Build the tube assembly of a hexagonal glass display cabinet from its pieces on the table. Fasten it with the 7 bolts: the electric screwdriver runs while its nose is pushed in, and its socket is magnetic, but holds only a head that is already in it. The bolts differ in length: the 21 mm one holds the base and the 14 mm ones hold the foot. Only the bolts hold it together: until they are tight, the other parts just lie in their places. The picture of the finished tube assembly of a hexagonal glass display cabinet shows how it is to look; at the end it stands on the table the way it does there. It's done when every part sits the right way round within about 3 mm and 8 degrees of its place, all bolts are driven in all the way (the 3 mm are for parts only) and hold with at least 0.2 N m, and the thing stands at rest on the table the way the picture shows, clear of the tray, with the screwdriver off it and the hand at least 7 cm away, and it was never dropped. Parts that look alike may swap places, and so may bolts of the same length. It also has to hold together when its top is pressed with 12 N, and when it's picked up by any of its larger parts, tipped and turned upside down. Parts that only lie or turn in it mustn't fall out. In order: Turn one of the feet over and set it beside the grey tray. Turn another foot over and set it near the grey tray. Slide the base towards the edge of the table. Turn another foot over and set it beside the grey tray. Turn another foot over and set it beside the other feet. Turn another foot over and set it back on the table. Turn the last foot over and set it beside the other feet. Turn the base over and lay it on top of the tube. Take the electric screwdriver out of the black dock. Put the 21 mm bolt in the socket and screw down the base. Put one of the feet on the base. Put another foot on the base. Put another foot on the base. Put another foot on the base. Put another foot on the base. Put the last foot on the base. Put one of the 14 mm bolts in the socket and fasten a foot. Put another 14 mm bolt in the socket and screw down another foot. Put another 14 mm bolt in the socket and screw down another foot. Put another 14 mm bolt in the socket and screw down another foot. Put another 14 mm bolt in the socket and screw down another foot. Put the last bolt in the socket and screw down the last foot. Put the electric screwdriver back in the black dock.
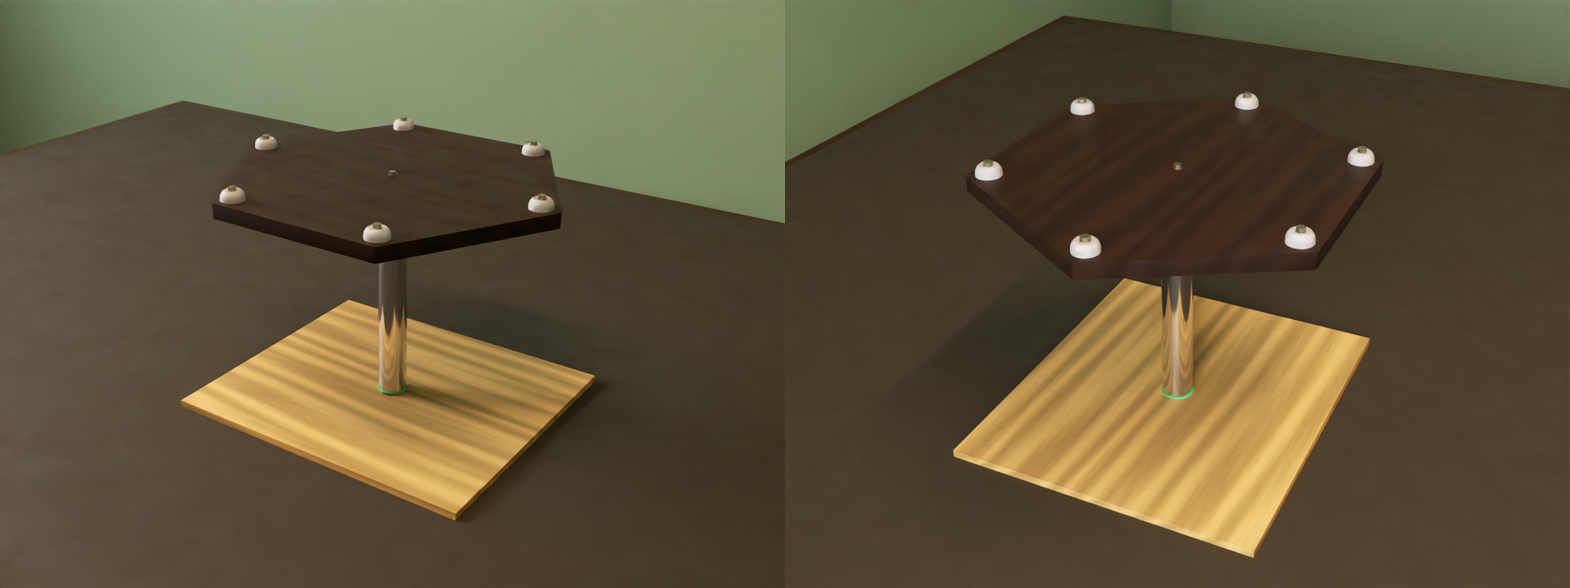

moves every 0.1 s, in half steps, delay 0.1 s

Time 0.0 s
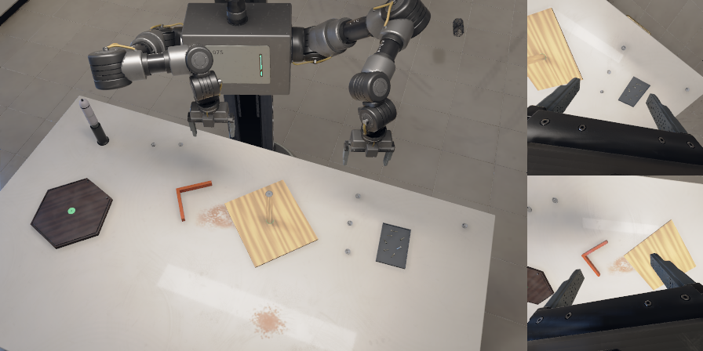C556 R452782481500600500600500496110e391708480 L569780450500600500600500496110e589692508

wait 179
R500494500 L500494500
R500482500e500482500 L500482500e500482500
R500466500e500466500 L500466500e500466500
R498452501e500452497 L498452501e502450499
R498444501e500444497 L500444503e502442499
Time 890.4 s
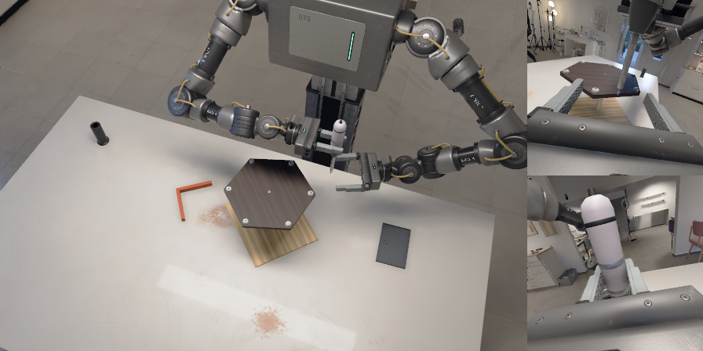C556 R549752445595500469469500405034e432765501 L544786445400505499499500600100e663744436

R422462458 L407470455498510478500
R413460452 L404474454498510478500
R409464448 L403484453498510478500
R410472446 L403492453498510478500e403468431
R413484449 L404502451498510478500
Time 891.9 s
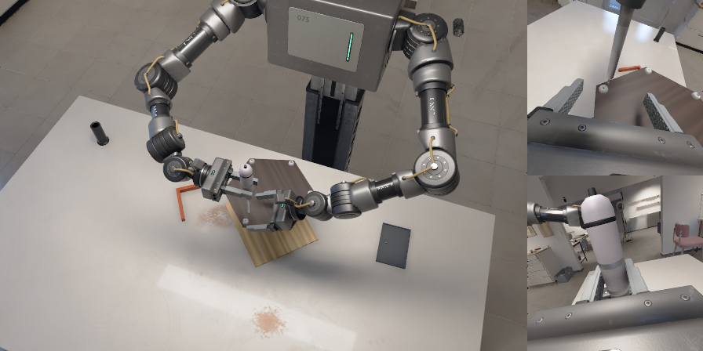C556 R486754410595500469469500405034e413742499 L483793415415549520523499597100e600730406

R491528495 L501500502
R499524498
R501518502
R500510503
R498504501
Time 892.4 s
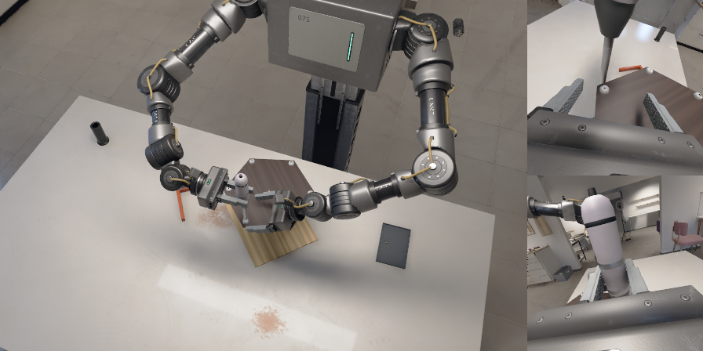C556 R484760408595500469469500405034e414742498 L483793415415549520523500597100e599730406

hold
hold
hold
R501496502
hold
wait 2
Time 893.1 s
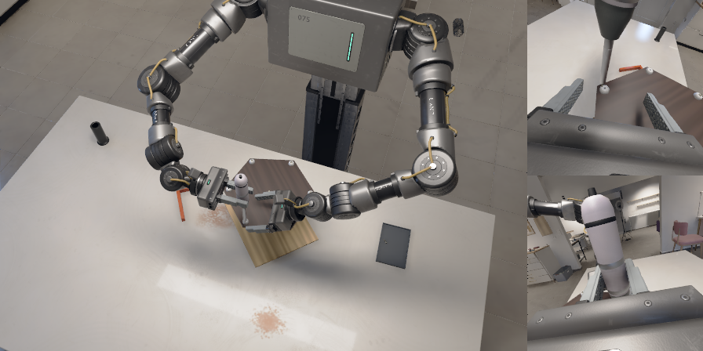C556 R484761409595500469469500405034e414743498 L483793415415549520523500597100e599730406

hold
hold
hold
hold
hold
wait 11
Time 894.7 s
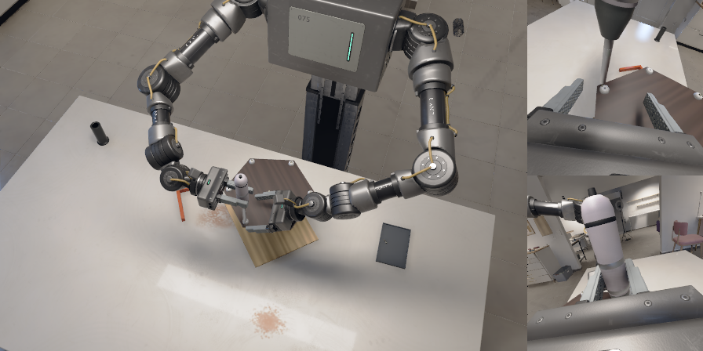C556 R484761409595500469469500405034e414743498 L483793415415549520523500597100e599730406

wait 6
R503500503
R502500506
R501500507
R501500507
hold
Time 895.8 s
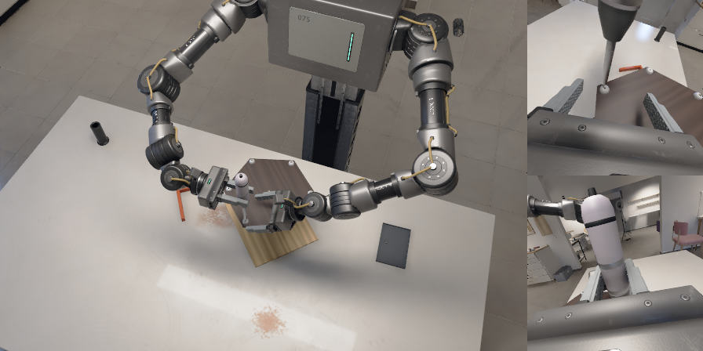C556 R484761409595500469469500405034e414743498 L483793415415549520523500597100e599730406

hold
R501500502
R501502502
hold
R501500502
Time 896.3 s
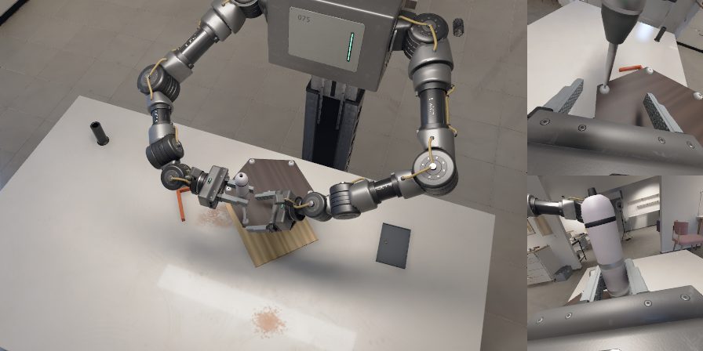C556 R484762410595500469469500405034e414743499 L483793415415549520523500597100e599730406

R501502502
hold
hold
hold
hold
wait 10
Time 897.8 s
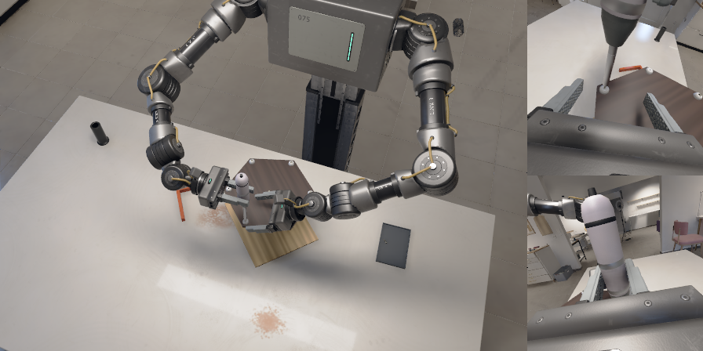C556 R484762410595500469469500405034e414743499 L483793415415549520523500597100e599730406

hold
hold
R498496501
R498494501
R498492501
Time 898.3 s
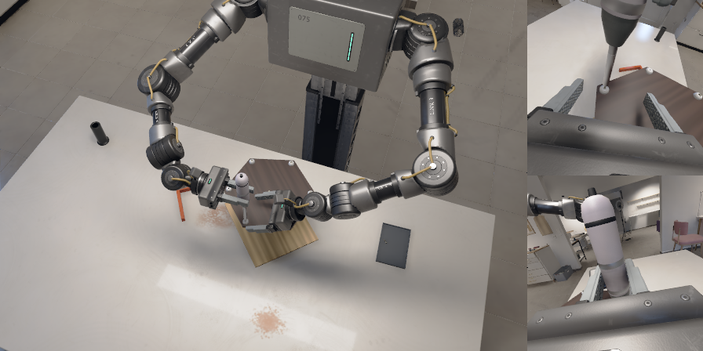C556 R484762410595500469469500405034e414743499 L483793415415549520523500597100e599730406

hold
hold
R500500500
R500502500
R501502502
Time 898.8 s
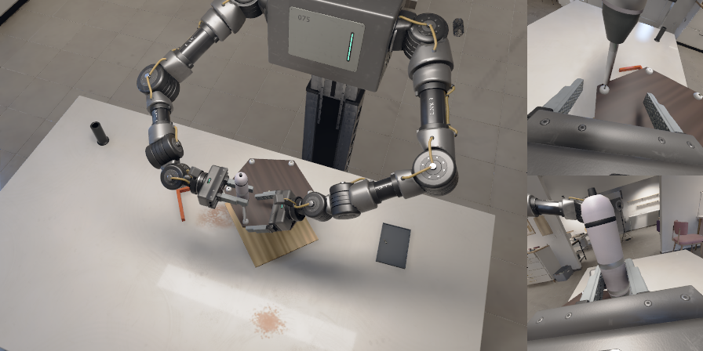C556 R484761410595500469469500405034e414743499 L483793415415549520523500597100e599730406

R503502500
R501502502
hold
R500500500
hold
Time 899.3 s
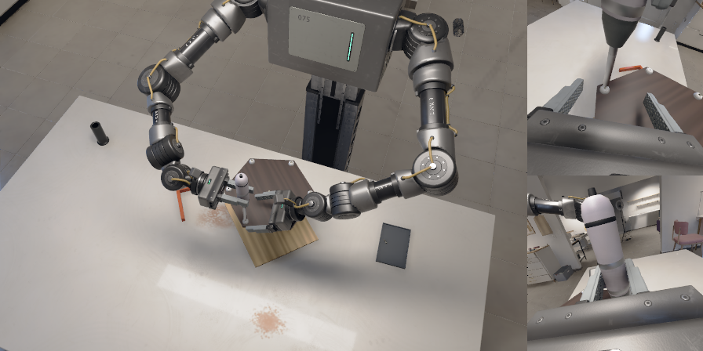C556 R484762410595500469469500405034e414744499 L483793415415549520523500597100e599730406

hold
hold
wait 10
R500502500
R500504500
hold
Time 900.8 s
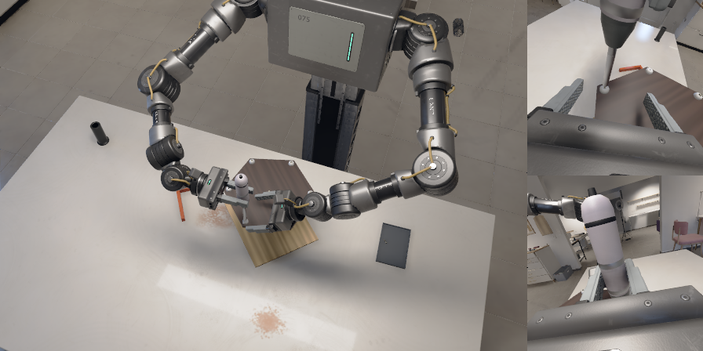C556 R484763410595500469469500405034e414744499 L483793415415549520523500597100e599730406

R501502502
hold
R501502502
hold
R500502503
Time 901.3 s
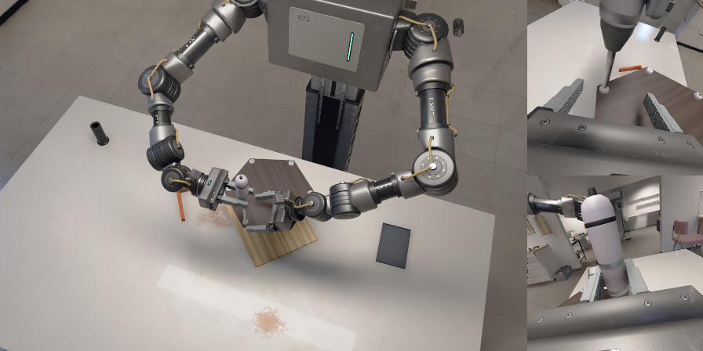C556 R484764410595500469469500405034e414744499 L483793415415549520523500597100e599730406

hold
hold
R500498500500500500500
hold
hold
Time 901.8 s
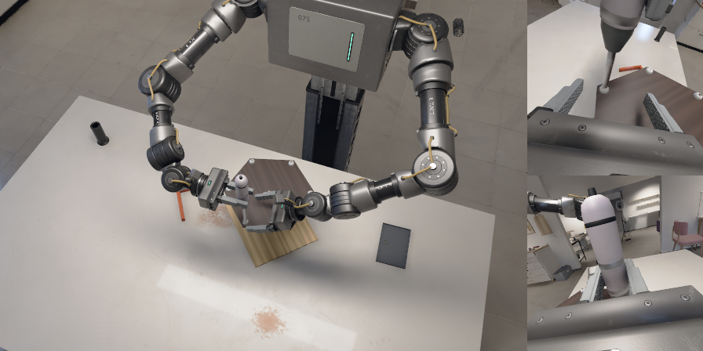C556 R484764410595500469469500405034e414744499 L483793415415549520523500597100e599730406

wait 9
R501500502
R501504502
R501510502
R501512502
hold
hold
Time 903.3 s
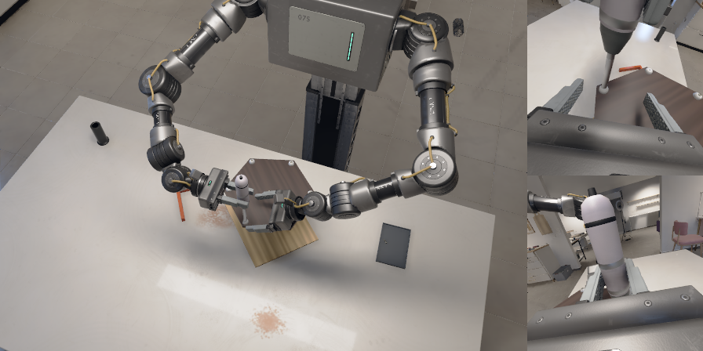C556 R484765410595500469469499405034e415744499 L483793415415549520523500597100e599730406

R500510500
hold
hold
hold
hold
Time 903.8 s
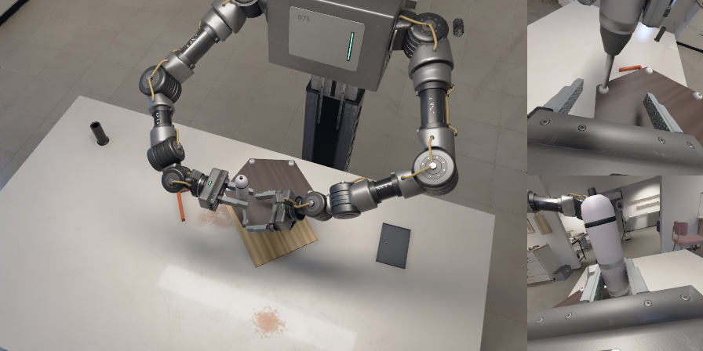C556 R484765410595500469469499405034e415744499 L483793415415549520523500597100e599730406

R501510502
hold
hold
hold
hold
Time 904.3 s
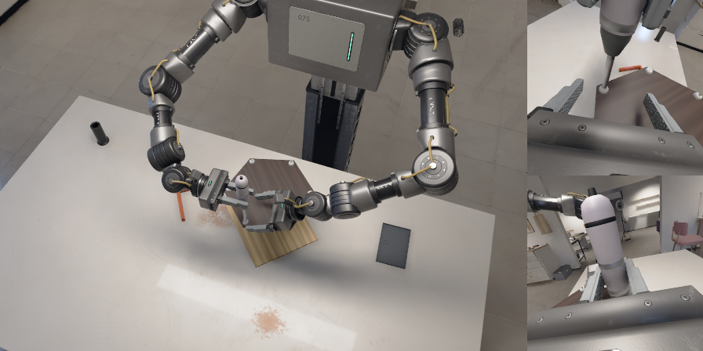C556 R484765410595500469469499405034e415744499 L483793415415549520523500597100e599730406

hold
hold
hold
Re496490498
R500508500
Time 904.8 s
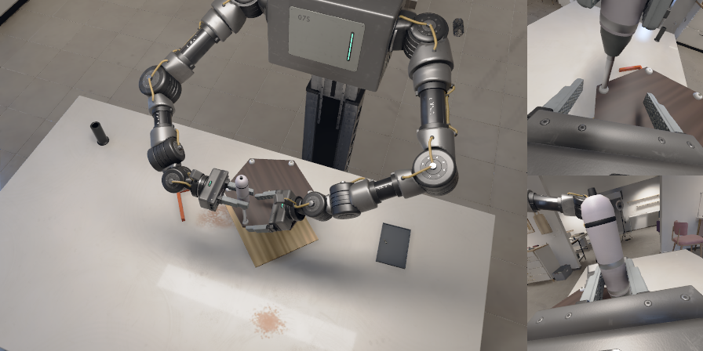C556 R484765410595500469469499405034e415744499 L483793415415549520523500597100e599730406

R500510500
hold
hold
hold
hold
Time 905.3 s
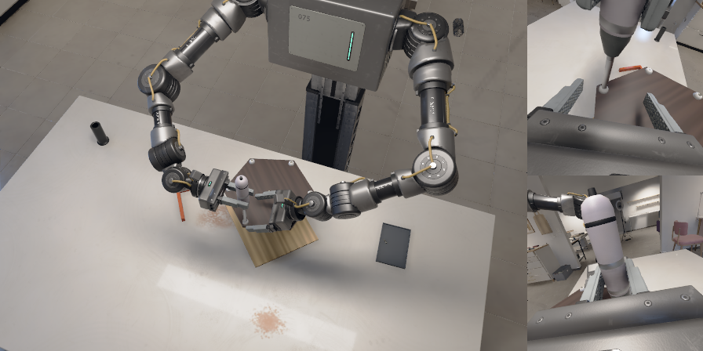C556 R484766410595500469469499405034e414743499 L483793415415549520523500597100e599730406

R501510502
hold
hold
hold
R502510499
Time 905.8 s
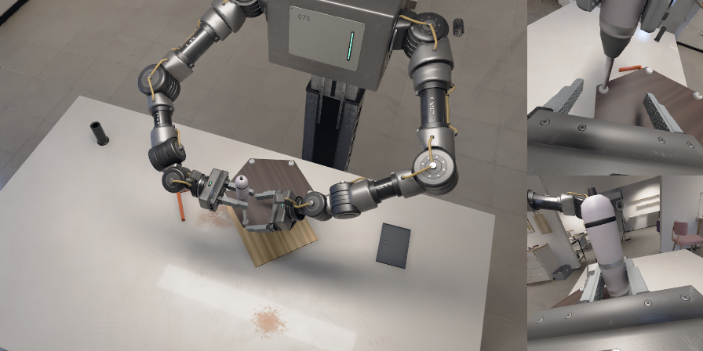C556 R484766410595500469469499405034e414743499 L483793415415549520523500597100e599730406

hold
hold
hold
hold
R501510502
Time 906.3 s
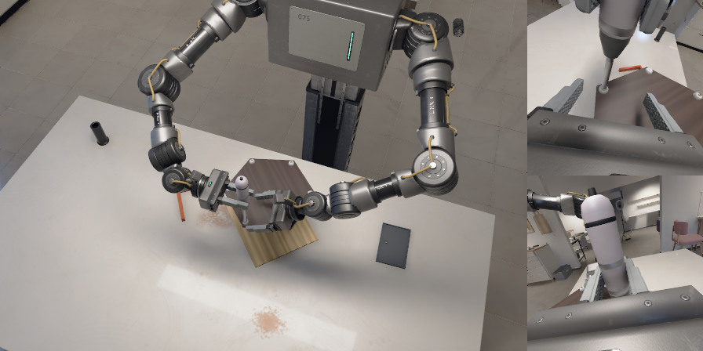C556 R484766410595500469469499405034e414743498 L483793415415549520523500597100e599730406

hold
hold
hold
hold
hold
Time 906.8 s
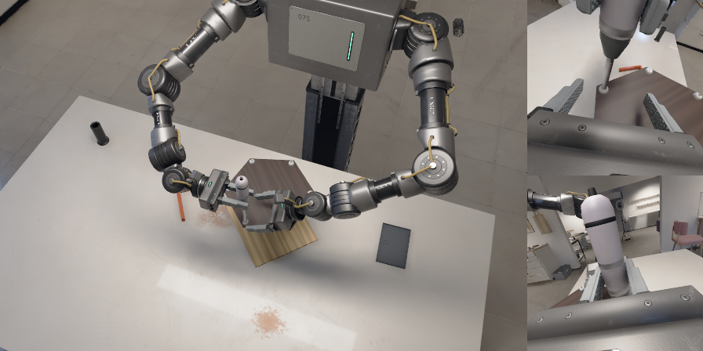C556 R484766410595500469469499405034e414743498 L483793415415549520523500597100e599730406

R500510500
hold
hold
hold
L507498497
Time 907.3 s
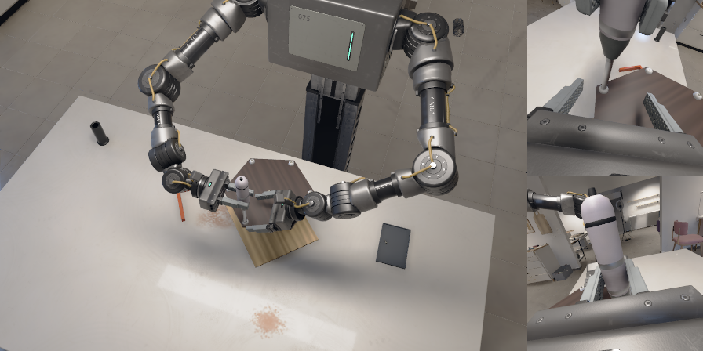C556 R484766410595500469469499405034e414743498 L483793415415549520523500597100e599730406

L521494494500500500460
L540486489502500499460
R503510500 L557478485502500499460
L574470484506496495460e568460492
L585464488512490490460
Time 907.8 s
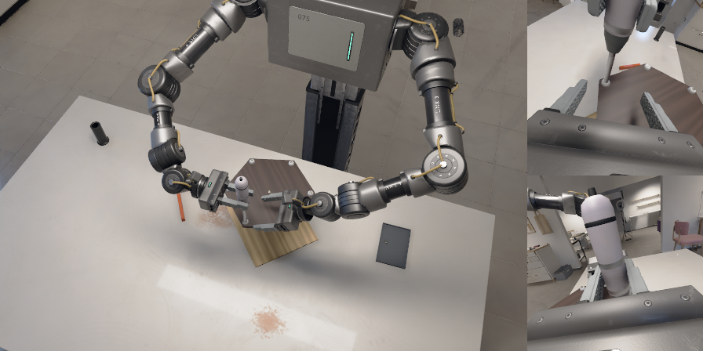C556 R484766410595500469469499405034e414743498 L490790413415549520523499597081e606727406

L586460492522482480460
L586462498531476472466
L581466499538470467500
L577474500539466466500
L578480501540460463500
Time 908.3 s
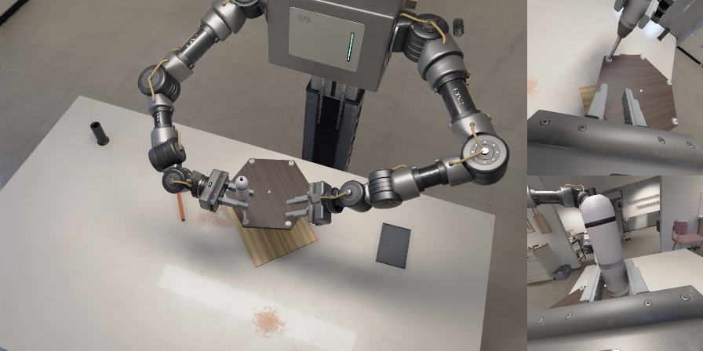C556 R484766410595500469469499405034e414744498 L510782412421558518507480598026e624715405

L579488503540456463500
L582498503537454463500e535456508
Re503502500 L585508503535452464500
L585518503532452464500
L582524503531452465500
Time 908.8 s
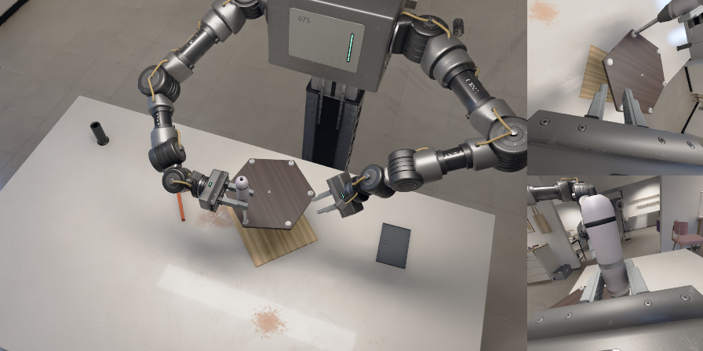C556 R484766410595500469469499405034e414744499 L532779412437577512459454578026e634704408

L584538502528450465500
L585546501525446467500
R500510500 L585554503522446467500
L580560507519448469500
L579568506516446469500
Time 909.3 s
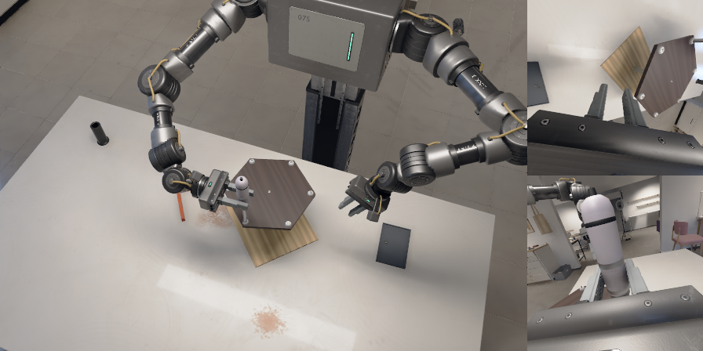C556 R484766410595500469469499405034e414743498 L554788413457590508418457539026e641702410

L582576503513444469500
L581582502512444470500e501526502
L578588501509446472500
L574590502507450474500
L568590504504454476500
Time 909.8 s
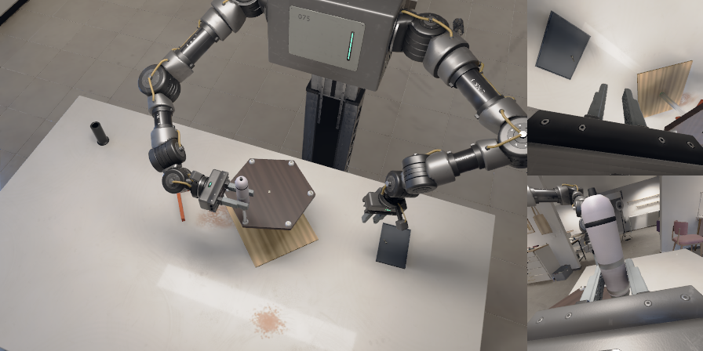C556 R484766410595500469469499405034e414743498 L574807414478597503403478491026e642709411

R501512502 L564592503501454479500
L562594501499456480500e490550503
R501510502 L555594502499460483500
L544590500499466486500
L531576500498476488500
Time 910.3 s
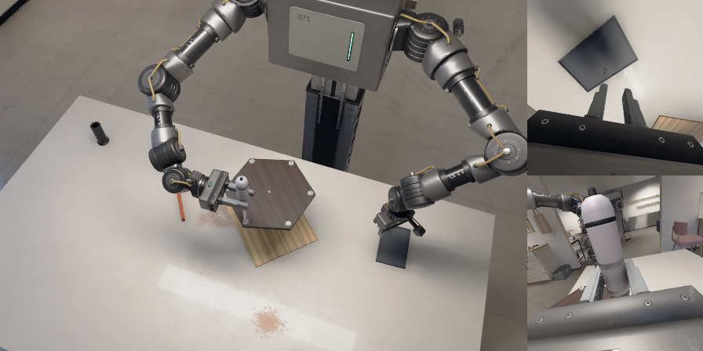C556 R484766410595500469469499405034e414743498 L590831415495600500412496454026e641722412

L518560501499486493500
L507540499
L502526499499498498500
hold
hold
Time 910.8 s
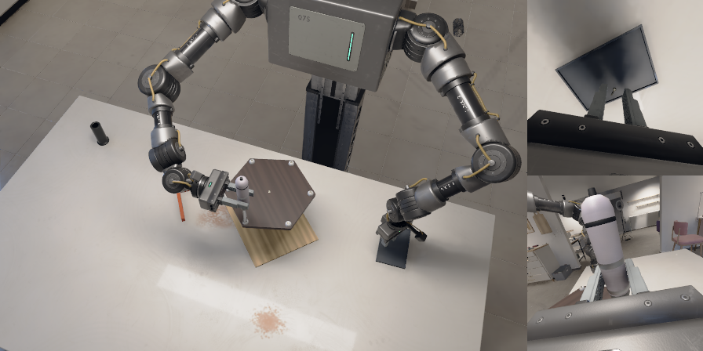C556 R484766410595500469469499405034e414743499 L594844415501600499418500443026e637731413

hold
hold
hold
hold
hold
L500502500
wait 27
L499500498500500500497
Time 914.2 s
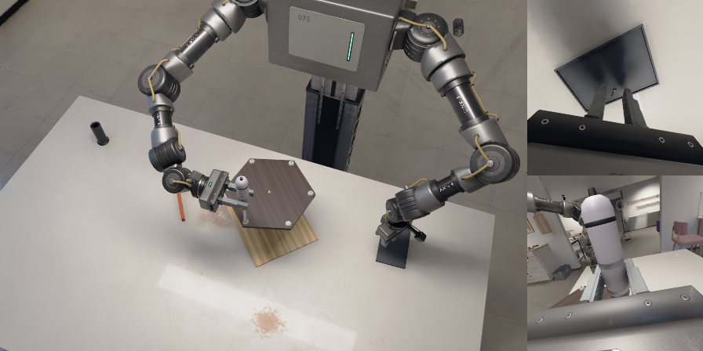C556 R484766410595500469469499405034e414743498 L594845415501600498418500443026e637731413

L499504498
L500506497500498500497
L502508499
L499508498500500500497
L500510500
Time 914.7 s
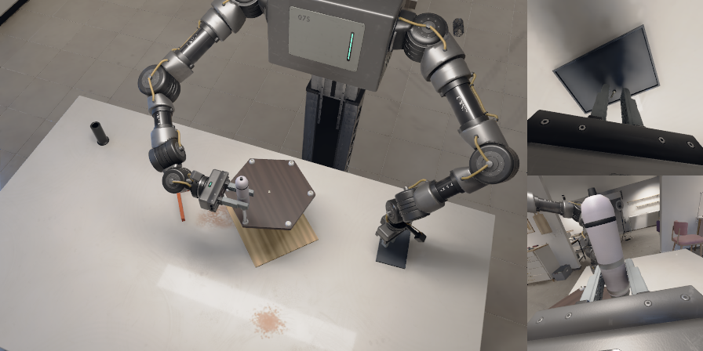C556 R484766410595500469469499405034e414743498 L594846415501600498418500443017e637732414

L500510500500500500497
L500510500
L499508498
L500508500e496500498
L502510499
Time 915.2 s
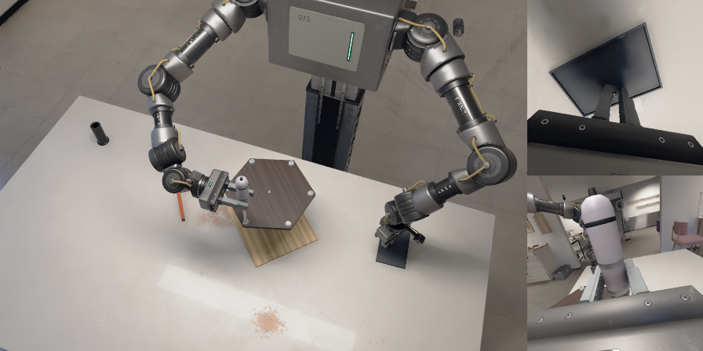C556 R484766410595500469469499405034e414743498 L594848415501600498418500443014e636733414

L502510499
L500508500
L500500500
hold
hold
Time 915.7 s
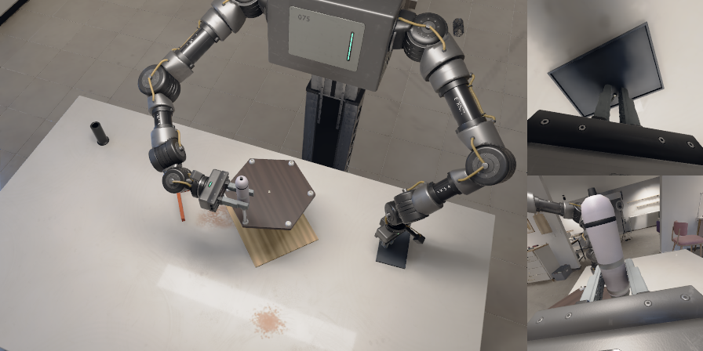C556 R484766410595500469469499405034e414743498 L594849415501600498418500443014e636734414

hold
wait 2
L499500498500500500497
hold
L499500498500500500497
hold
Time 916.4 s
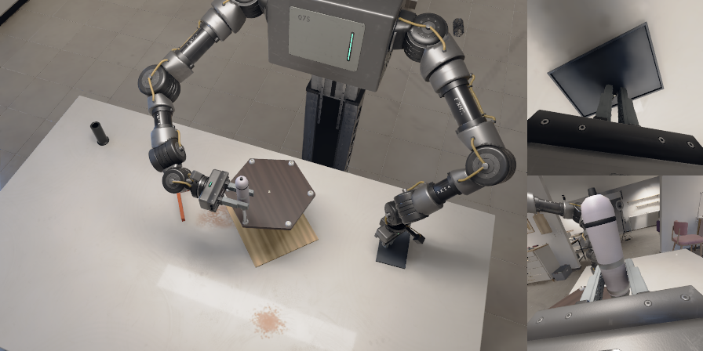C556 R484766410595500469469499405034e414743498 L594849415501600498418500443011e636734414

L502502499500500500497
hold
hold
L500500500500500500507
hold
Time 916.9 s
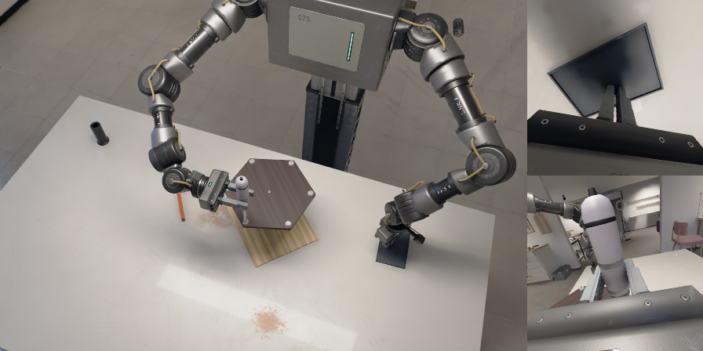C556 R484766410595500469469499405034e414743499 L594849415501600498418500443006e636734414

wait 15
L502502499
L505502496
L508500494
L512502493
L512502493
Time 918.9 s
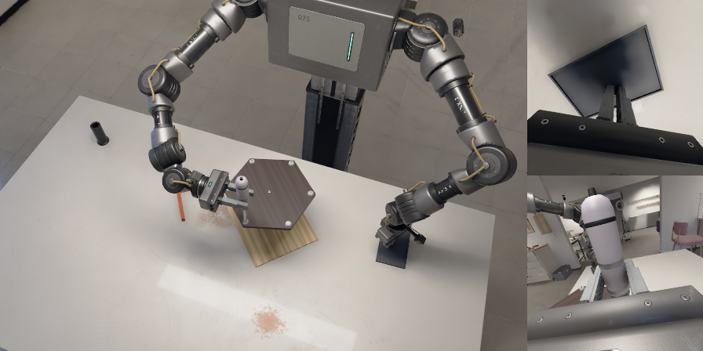C556 R484766410595500469469499405034e414743499 L595849415501600498418500443006e636733414

L512500493
L509500492500500500514
L505500493500500500509
hold
hold
